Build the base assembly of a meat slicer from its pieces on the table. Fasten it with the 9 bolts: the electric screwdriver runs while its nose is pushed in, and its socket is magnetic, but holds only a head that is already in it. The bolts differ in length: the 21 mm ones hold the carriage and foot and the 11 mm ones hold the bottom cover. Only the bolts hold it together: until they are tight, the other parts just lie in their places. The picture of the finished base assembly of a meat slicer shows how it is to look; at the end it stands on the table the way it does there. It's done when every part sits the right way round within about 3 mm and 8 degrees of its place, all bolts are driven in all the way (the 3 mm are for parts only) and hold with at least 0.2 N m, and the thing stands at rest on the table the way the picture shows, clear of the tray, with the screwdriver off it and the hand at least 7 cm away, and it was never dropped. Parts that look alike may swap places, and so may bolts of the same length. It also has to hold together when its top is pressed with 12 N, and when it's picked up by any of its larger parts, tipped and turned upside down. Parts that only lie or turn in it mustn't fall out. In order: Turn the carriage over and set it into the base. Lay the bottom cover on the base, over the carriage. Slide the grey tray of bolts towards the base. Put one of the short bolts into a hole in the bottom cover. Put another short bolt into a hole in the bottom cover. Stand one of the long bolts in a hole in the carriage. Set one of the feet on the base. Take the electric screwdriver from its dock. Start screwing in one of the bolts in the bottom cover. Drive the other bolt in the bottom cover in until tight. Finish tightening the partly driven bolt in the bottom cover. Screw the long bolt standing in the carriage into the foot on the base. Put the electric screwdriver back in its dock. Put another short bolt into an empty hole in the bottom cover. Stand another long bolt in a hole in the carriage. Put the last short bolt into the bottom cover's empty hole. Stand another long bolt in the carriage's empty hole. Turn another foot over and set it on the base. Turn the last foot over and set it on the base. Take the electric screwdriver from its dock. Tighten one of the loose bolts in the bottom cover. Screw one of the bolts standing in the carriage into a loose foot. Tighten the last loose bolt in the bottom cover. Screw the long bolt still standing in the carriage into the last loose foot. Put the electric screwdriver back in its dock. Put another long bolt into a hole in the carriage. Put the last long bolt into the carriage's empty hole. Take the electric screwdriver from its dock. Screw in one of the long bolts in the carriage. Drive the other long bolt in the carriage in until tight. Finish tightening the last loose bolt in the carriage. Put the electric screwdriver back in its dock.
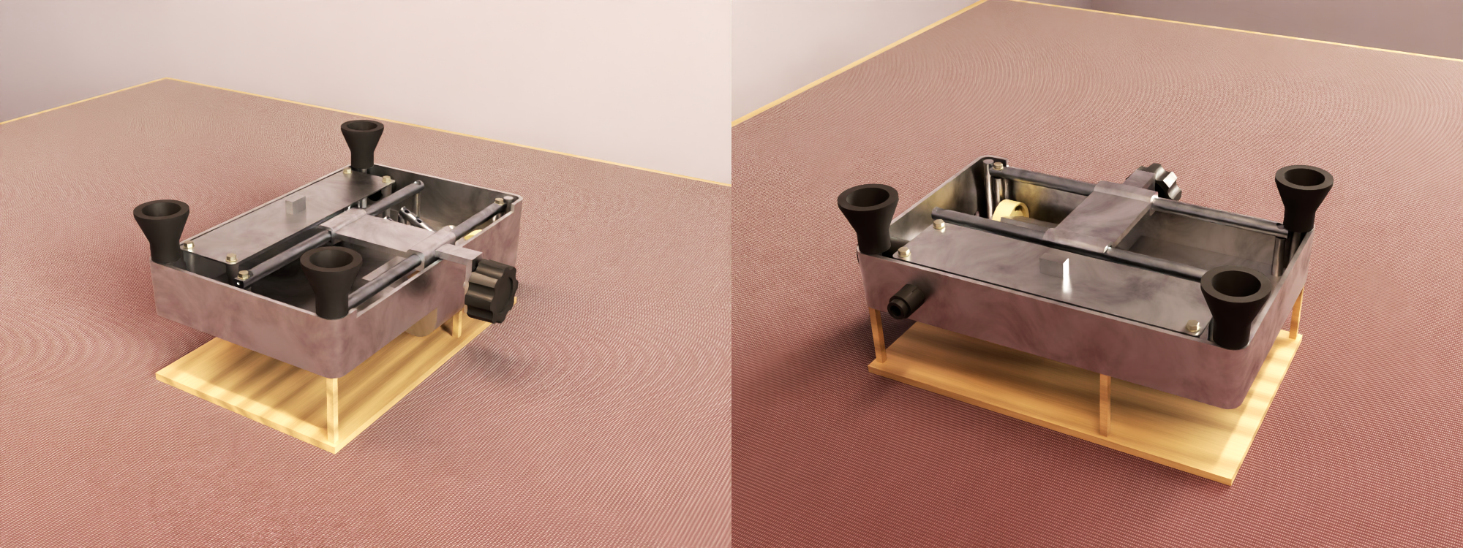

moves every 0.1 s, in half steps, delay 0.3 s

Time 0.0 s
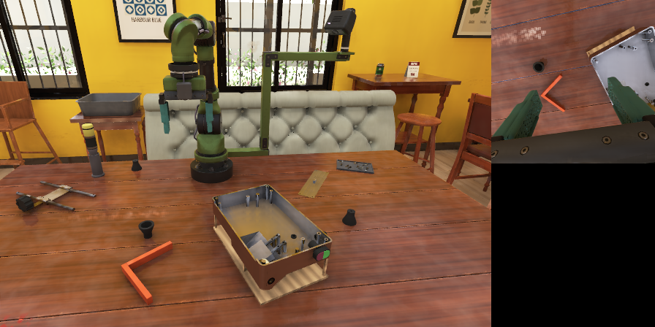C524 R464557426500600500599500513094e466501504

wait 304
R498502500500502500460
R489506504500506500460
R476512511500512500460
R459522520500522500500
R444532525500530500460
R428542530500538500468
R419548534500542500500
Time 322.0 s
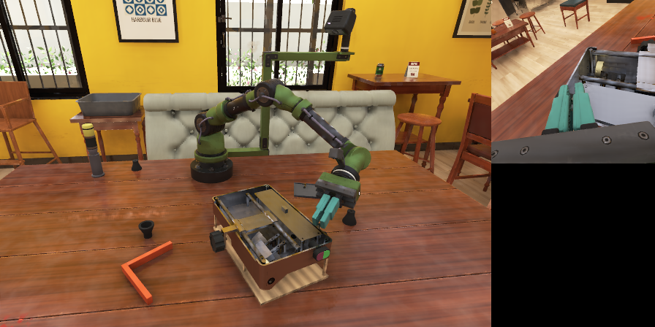C524 R541597386444539427420501561008e518541471

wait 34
R500502500
R500504500
R500506500
R500506500
R500506500
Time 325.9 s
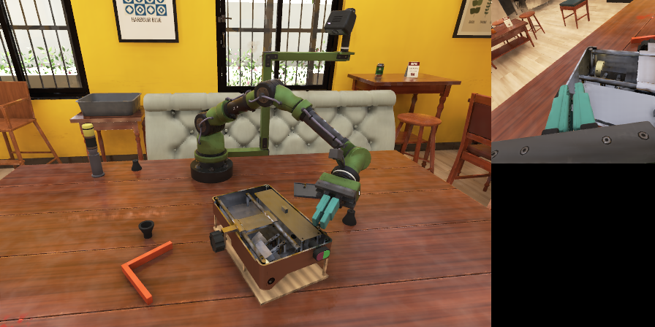C524 R541597386445539426420501560008e518541471

R500506500
R500508500
R500508500
R500506500
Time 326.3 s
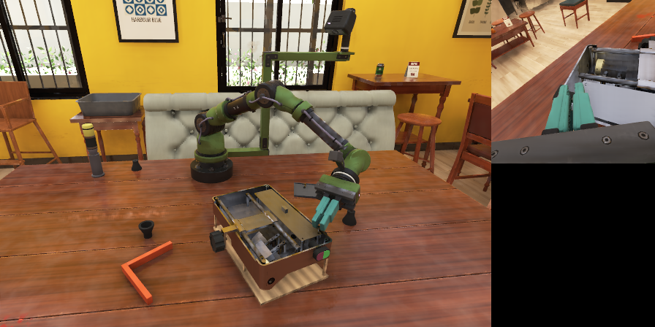C524 R541598386445539426420501560008e518541471

R500504498
hold
R498504498
R500502500495500505500
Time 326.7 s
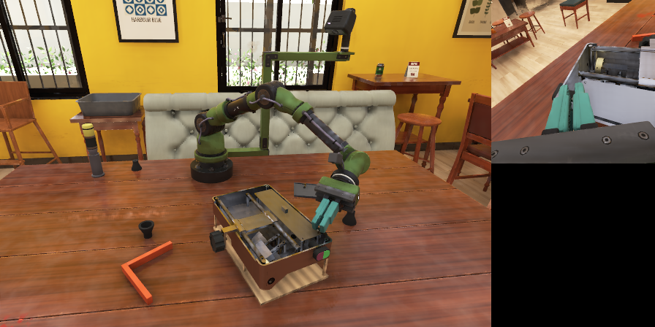C524 R541599386445539426420501560008e519542471

R503500504484500511500
R505500505479500516500
R505500505479500516500
R505500503486500511500
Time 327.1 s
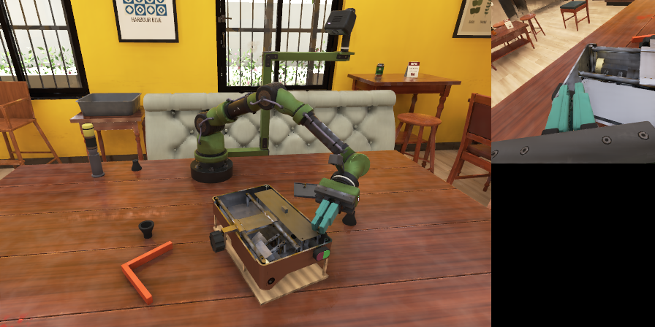C524 R541600385443535425420500560008e519543471

hold
R502500502498500500500
hold
hold
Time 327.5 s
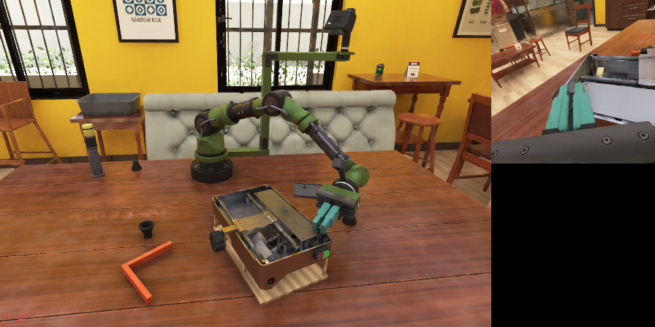C524 R542600386441519422420500561008e524549473

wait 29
R500500500498500502500
R500502502496500503500
R500506502
R502506500
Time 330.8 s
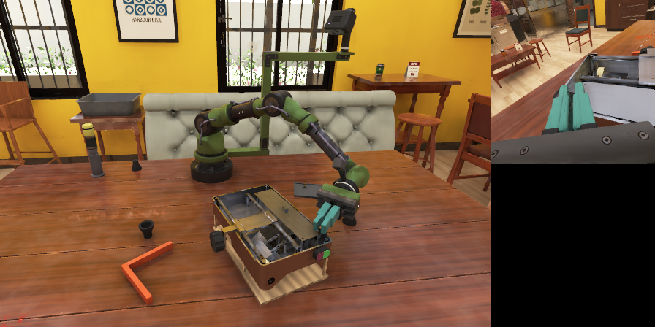C524 R542600386441519422420501561008e525549473

hold
hold
R502502502
R500502502
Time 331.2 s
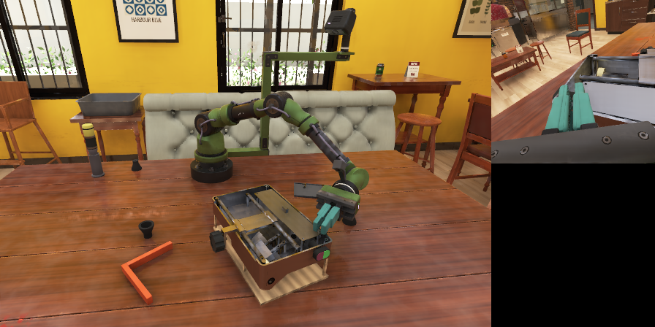C524 R542601386440517421420501561008e525550473

hold
R498504502
R498504500
hold
R498502498
R499502496
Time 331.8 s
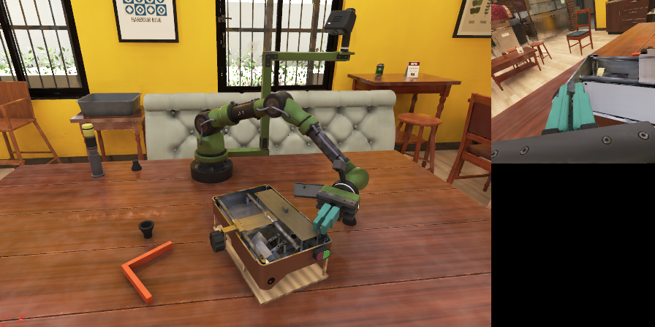C524 R542601386441517421420501560008e525550474

hold
R502502498
R502502500
hold
R500502500
hold
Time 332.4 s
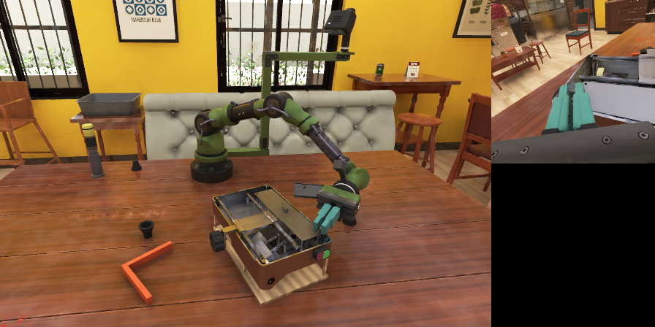C524 R543601386440517422421500561008e525550473

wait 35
R500502502500500500514
R500502502500500500509
hold
hold
R500500500
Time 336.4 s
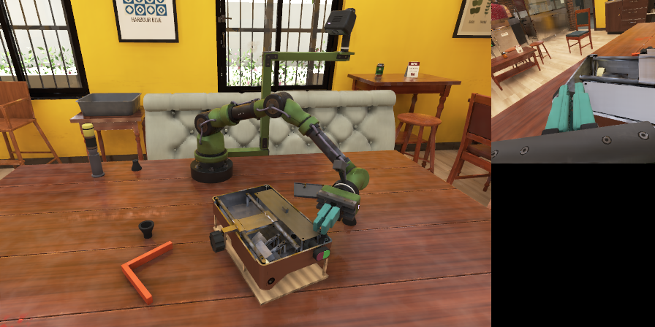C524 R542601386440517421420501561008e525550474

hold
hold
hold
hold
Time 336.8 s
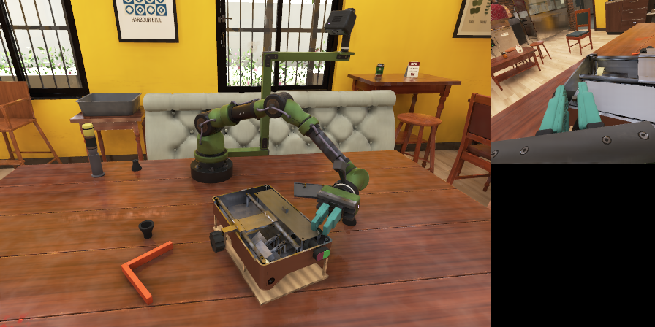C524 R543601387440517421420500560017e526550474

hold
hold
hold
hold
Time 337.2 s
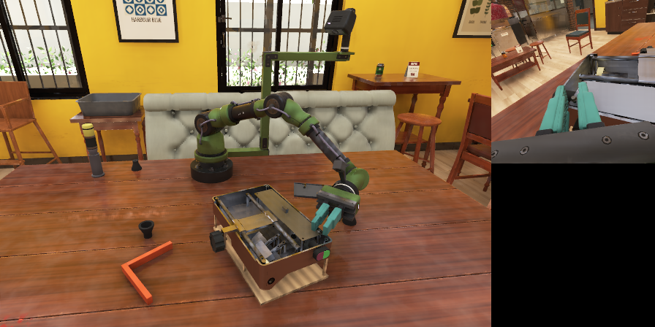C524 R542601387440517421420500561017e526550474

hold
hold
hold
hold
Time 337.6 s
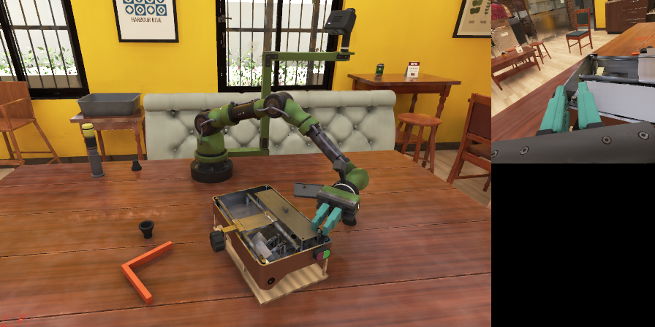C524 R542601387440517421420500561017e525550474

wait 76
R500496500
R500490502
R502486510504498497500
R506484519507496495496
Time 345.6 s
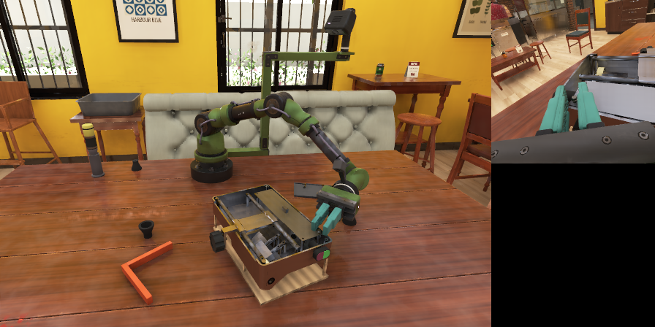C524 R542601387440517421420500561017e525550474

R511490535513490491500
R516500554520484486500
R520510573529480482506e460424524
R523520589537476481500
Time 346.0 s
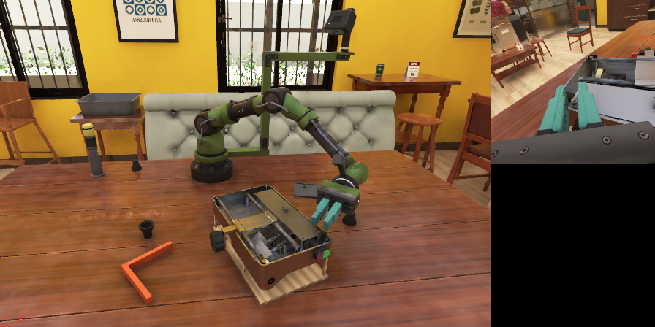C524 R543598389442520421419501559017e524546475

R525526597541474480500
R528528601543474481500
R528528601546474485500
R528528603546474487500
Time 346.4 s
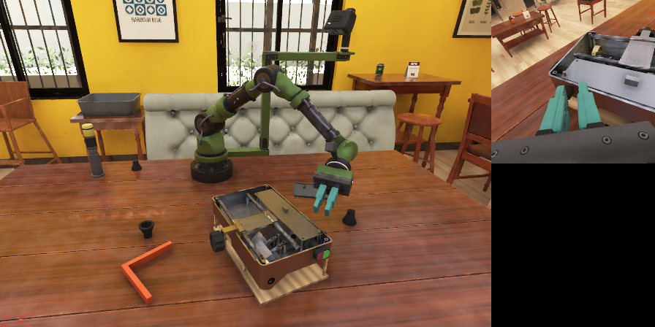C524 R548600404459543420411501546017e516529481

R526528605547474489500
R525526607547472491500
R523526608548472493500e464482493
R523524608548474495500
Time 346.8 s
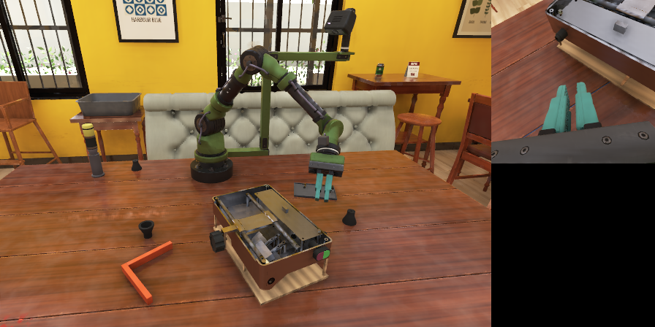C524 R554606427482572433403500526013e506518486

R521522608549474499500
R521522608547472501500e488510470
R519522600543474502500e493522452
R515518587540478505500e497534443
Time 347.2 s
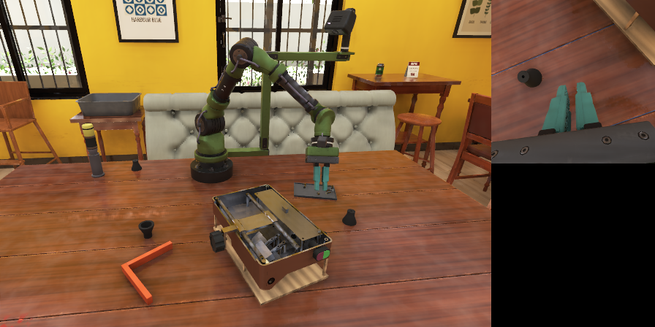C524 R559612451498592460400500505013e498514485

R512512565529484505500e502536447
R508508541519490502500e502532459
R504504522511494502500
hold
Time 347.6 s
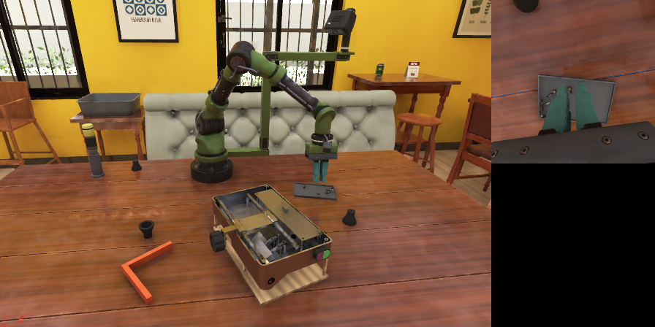C524 R563616473502600491401500485013e496518477

hold
R500500500
hold
hold
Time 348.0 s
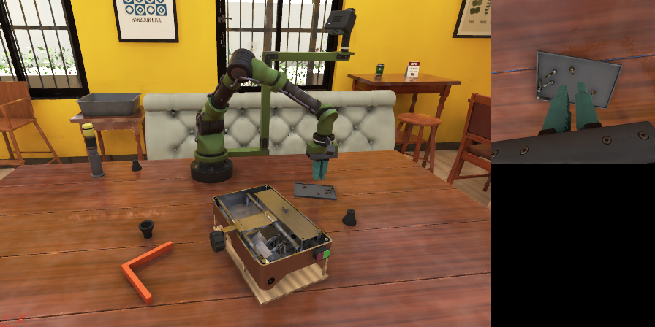C524 R565617479500600500402500480013e497522471

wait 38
R500502498
R501508494496502499500
R502518487487502498500
R502528481479500496500
R504534477477500494500
R504534477479502496500
R503534483483502497500
